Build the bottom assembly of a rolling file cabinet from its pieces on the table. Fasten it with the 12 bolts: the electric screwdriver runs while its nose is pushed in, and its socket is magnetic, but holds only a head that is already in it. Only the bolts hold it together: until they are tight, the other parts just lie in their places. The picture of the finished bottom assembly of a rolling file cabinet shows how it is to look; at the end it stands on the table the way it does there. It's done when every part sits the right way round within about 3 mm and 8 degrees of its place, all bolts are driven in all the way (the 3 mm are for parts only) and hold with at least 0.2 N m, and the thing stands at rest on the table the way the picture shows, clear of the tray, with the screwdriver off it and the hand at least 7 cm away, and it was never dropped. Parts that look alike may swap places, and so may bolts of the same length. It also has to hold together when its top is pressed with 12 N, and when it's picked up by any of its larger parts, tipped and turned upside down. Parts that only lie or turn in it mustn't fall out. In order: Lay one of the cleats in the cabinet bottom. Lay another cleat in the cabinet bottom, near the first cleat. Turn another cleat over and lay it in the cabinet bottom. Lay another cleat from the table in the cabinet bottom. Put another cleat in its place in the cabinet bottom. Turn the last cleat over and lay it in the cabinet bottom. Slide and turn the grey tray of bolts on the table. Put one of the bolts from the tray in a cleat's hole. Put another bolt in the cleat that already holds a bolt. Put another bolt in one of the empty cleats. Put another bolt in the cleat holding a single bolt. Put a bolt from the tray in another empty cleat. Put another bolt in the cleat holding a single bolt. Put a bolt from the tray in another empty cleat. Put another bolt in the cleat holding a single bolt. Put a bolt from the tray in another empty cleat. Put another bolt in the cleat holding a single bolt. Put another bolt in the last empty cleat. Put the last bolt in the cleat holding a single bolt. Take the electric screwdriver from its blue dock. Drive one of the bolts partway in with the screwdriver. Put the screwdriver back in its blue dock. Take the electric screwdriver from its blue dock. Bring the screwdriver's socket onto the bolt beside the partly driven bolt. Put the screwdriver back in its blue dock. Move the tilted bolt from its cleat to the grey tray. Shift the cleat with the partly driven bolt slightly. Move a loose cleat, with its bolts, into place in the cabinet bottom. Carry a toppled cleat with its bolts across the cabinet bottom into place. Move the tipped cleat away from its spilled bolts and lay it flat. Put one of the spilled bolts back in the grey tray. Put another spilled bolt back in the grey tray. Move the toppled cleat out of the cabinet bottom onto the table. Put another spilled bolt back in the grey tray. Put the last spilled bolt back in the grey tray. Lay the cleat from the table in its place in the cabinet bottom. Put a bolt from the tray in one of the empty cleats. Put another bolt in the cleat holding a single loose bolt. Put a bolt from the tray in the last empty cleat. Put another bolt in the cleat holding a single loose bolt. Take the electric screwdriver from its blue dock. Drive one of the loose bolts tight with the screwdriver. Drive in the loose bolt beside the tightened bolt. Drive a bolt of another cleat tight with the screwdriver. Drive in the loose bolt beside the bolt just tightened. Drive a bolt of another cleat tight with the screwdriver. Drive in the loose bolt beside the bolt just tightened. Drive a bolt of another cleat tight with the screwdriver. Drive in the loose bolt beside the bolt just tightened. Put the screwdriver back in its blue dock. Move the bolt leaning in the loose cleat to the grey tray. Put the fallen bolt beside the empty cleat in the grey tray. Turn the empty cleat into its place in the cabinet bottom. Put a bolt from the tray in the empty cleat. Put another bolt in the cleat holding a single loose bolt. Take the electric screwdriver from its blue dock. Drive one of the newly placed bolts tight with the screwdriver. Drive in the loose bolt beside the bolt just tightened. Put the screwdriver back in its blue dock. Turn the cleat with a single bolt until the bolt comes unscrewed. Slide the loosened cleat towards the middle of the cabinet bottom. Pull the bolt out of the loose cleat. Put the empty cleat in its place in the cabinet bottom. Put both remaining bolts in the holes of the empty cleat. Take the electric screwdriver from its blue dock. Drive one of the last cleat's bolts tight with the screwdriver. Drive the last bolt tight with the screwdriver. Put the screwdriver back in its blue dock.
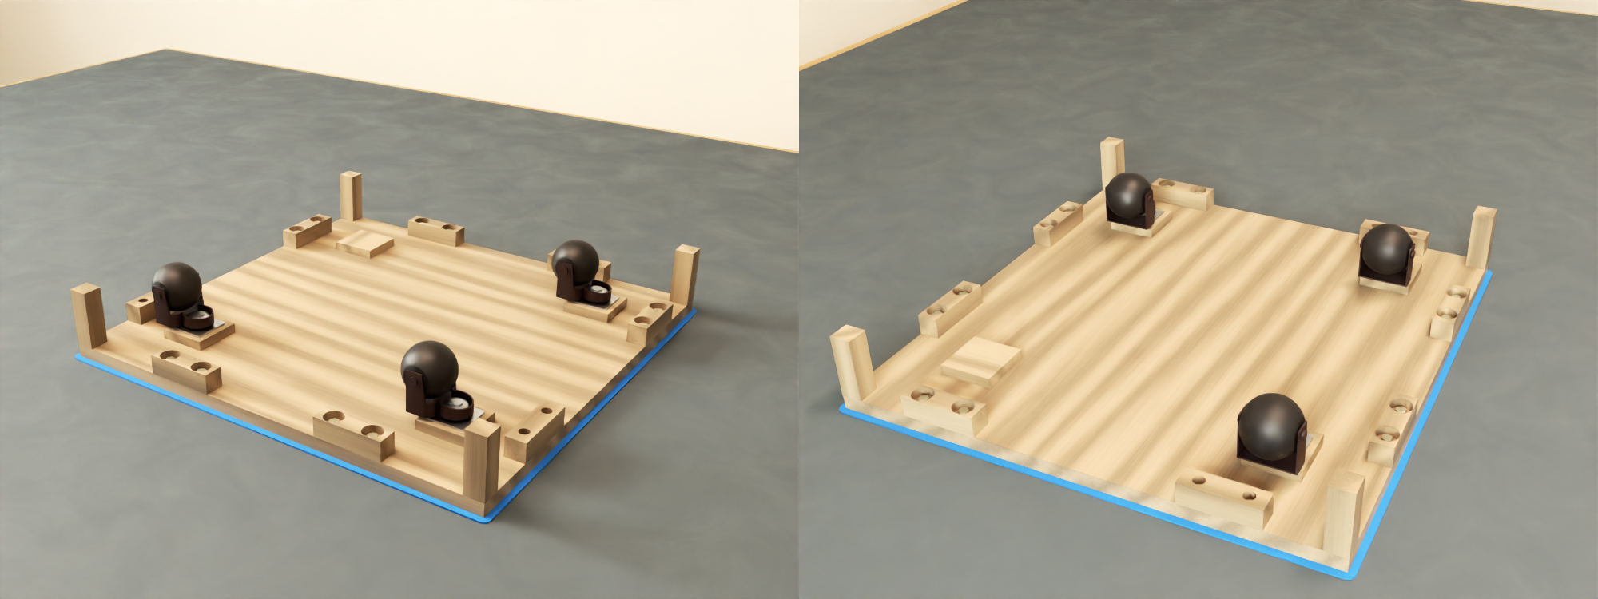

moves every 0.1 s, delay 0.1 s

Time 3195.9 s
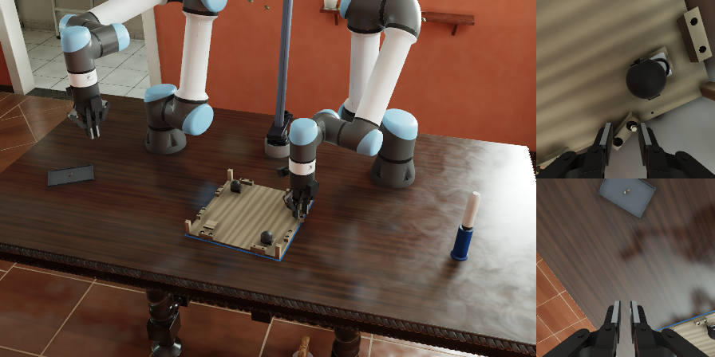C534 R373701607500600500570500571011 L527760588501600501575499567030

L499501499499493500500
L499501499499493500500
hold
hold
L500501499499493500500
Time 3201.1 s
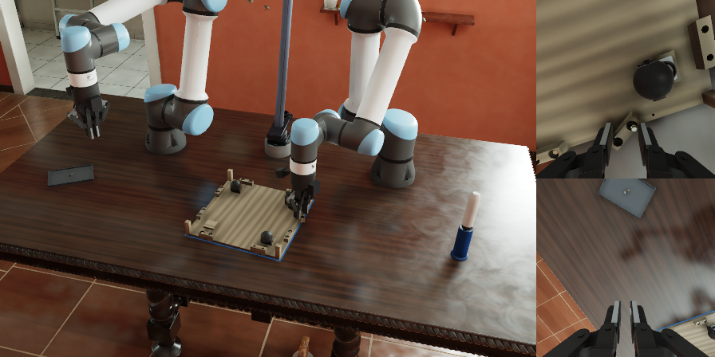C534 R373701607500600500570500571011 L527760588500600501567499574030

hold
hold
hold
hold
L500501499500494500500
hold
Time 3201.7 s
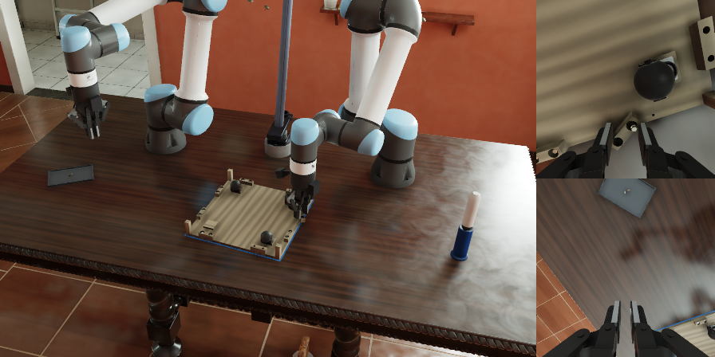C534 R373701607500600500570500571011 L527760588500600500566499575030

hold
hold
hold
hold
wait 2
L499501499499495500500
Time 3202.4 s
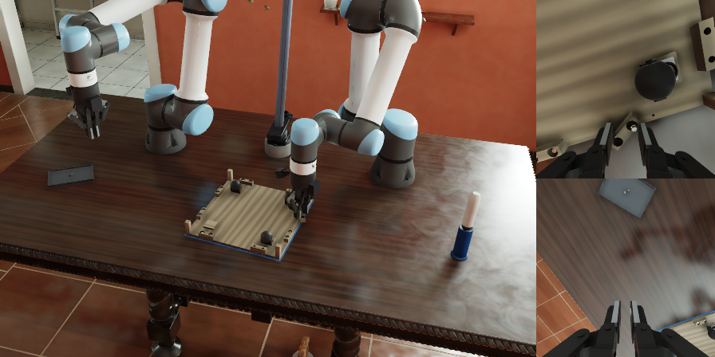C534 R373701607500600500570500571011 L527760588500600501565499576030

hold
hold
hold
hold
hold
hold
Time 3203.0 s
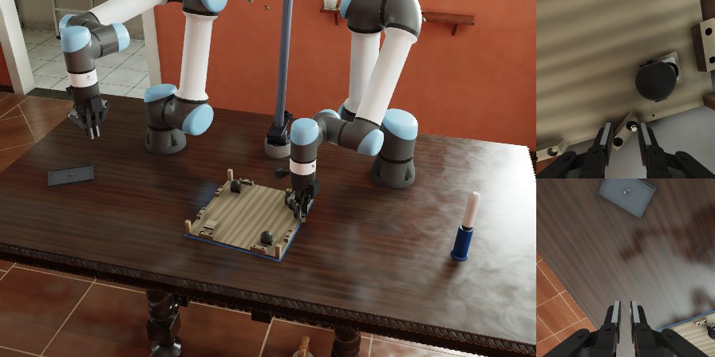C534 R373701607500600500570500571011 L527760588501600500564499576030

L499501499500495500500
hold
hold
L500501499500495501500
L499501499500494501500
hold
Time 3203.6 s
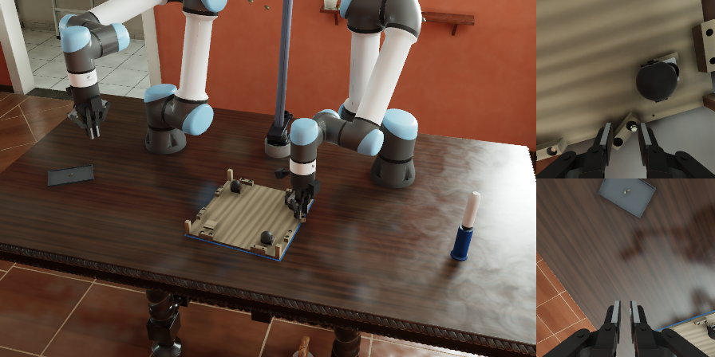C534 R373701607500600500570500571011 L527760588500600501564499577030

hold
L499501499500494500500
hold
L500501499499494500500
hold
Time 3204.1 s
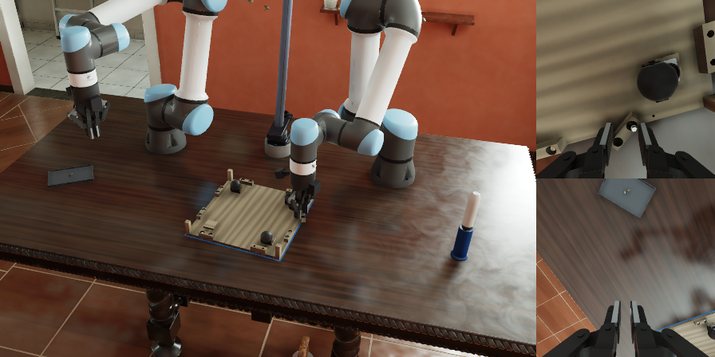C534 R373701607500600500570500571011 L527760588501600501563499578030

L500501499500493500500
hold
hold
L500501499500493500500
hold
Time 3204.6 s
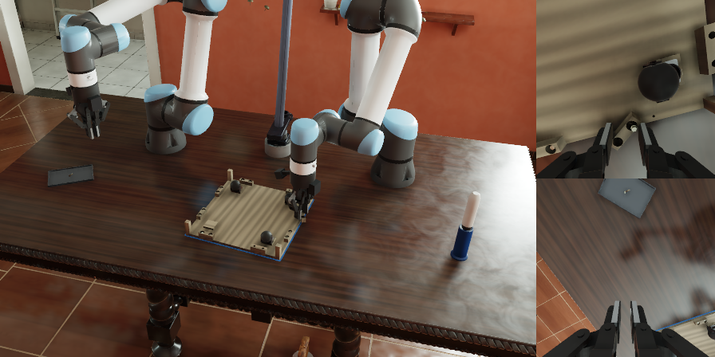C534 R373701607500600500570500571011 L527760588501600501561499579030

hold
hold
L500501499499493500500
hold
hold
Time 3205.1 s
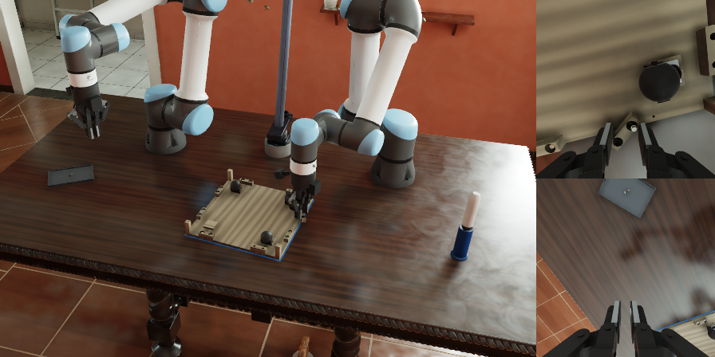C534 R373701607500600500570500571011 L527760588501600501560499580030

hold
hold
L500501499500494500500
L500501500500494500500
hold
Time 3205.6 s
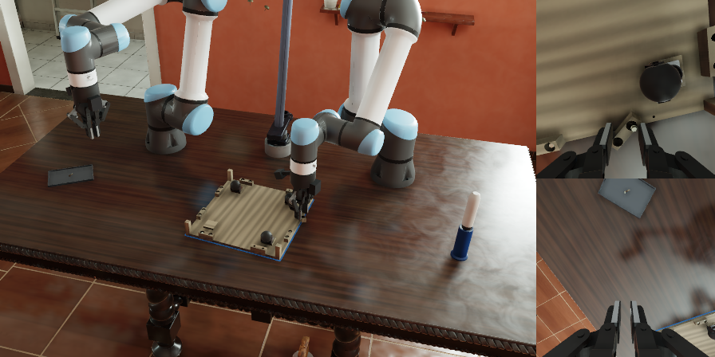C534 R373701607500600500570500571011 L527760588501600500559499581030

L500501500500494500500
hold
L499501500500494500500
hold
L500501500
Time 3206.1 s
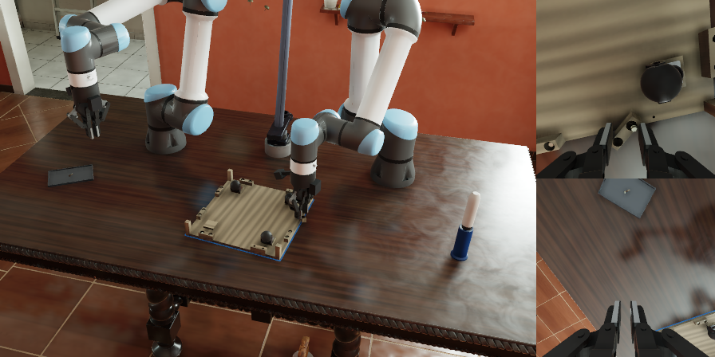C534 R373701607500600500570500571011 L527760588501600500558499582030

hold
L500501500500494500500
hold
hold
L500501500500494500500
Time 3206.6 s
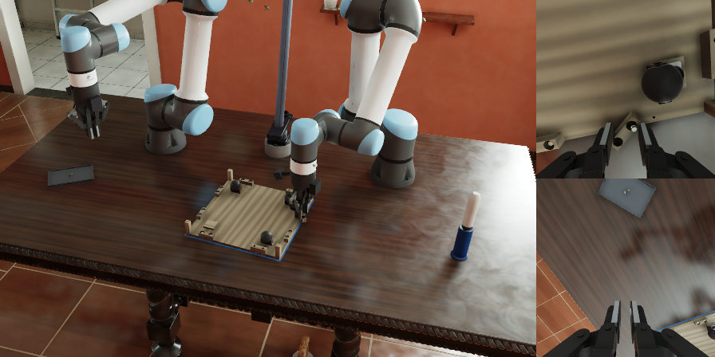C534 R373701607500600500570500571011 L527760588501600500557499582030

hold
hold
L499501500
L499502499500494500500
hold
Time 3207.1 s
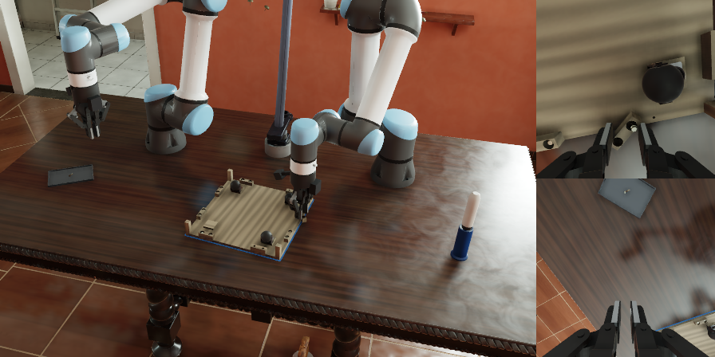C534 R373701607500600500570500571011 L527760588501600500556499583030

hold
L500502499
hold
L500501499
L500501499500494500500
hold
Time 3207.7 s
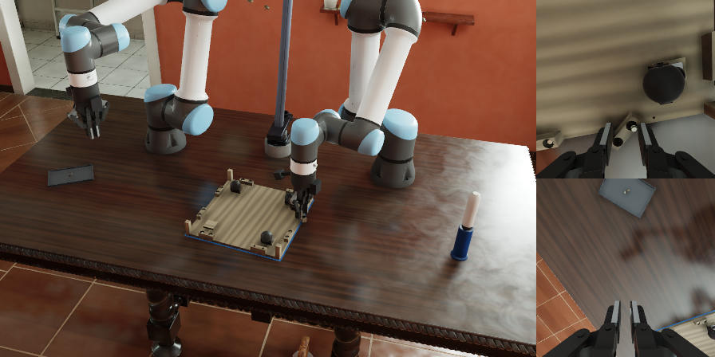C534 R373701607500600500570500571011 L527760588501600500555499584030

hold
hold
hold
L500501500500495500500
L499501500500494500500
hold
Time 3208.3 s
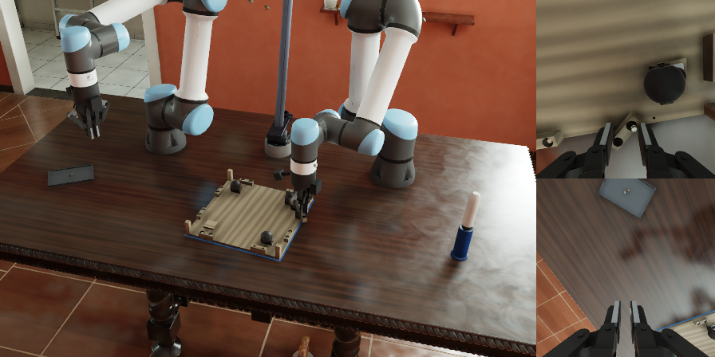C534 R373701607500600500570500571011 L527760588501600500554499584030

hold
L500500500
hold
L500501500500495500500
L500501499500495500500
hold
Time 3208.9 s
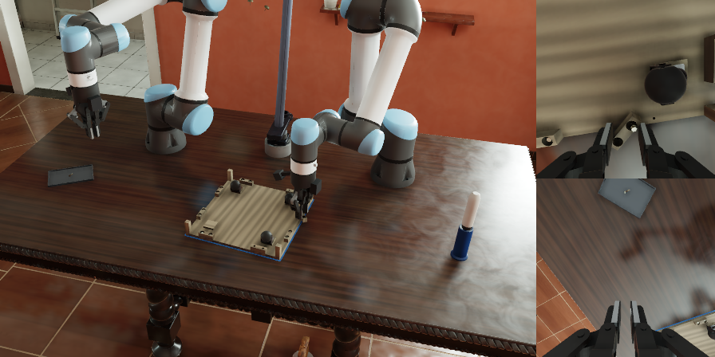C534 R373701607500600500570500571011 L527760588501600500552499585030

L500501499500495500500
hold
L500501499500495500500
hold
L500501500500495500500
hold
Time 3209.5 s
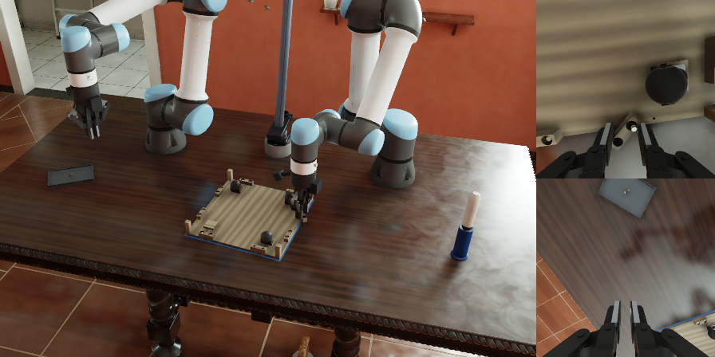C534 R373701607500600500570500571011 L527760588501600500551499586030

L500501500500495500500
hold
L500501500500495500500
hold
L499501500500495500500
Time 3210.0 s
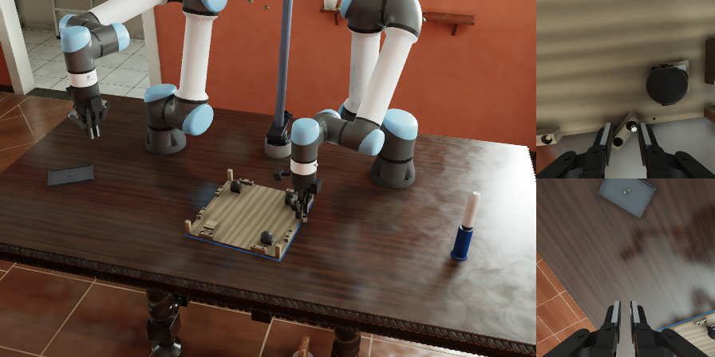C534 R373701607500600500570500571011 L527760588501600500550499586030

hold
L499501500500495500500
hold
L499501500500495501500
L500501500500495501500
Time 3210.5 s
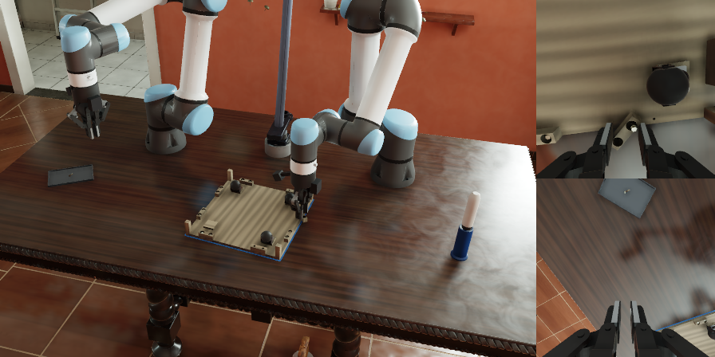C534 R373701607500600500570500571011 L527760588501600500549499587030

hold
L500501499500495500500
hold
L500501500500495500500
hold
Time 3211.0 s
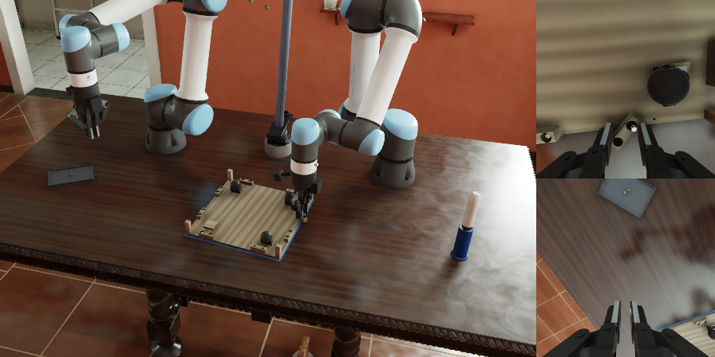C534 R373701607500600500570500571011 L528760588501600500548500588030

hold
hold
hold
hold
hold
hold
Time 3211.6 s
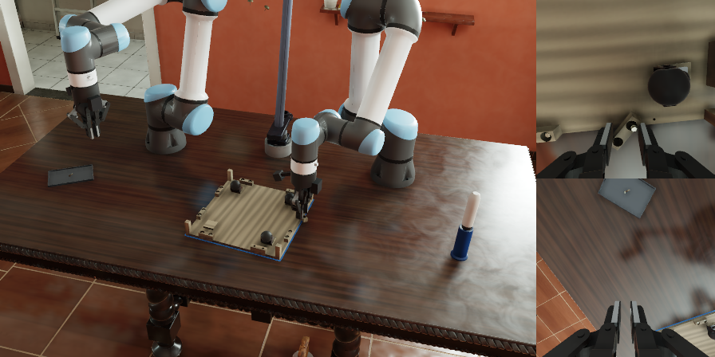C534 R373701607500600500570500571011 L528760588501600500548500588030

hold
L499501500500496500500
hold
L499500499500495500500
hold
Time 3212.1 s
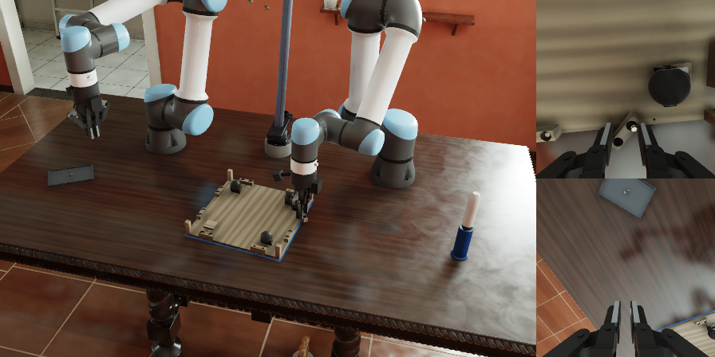C534 R373701607500600500570500571011 L528760588501600500547500588030

L499500500500495501500
L499500500500495501500
L499500500500494500500
hold
L500500499
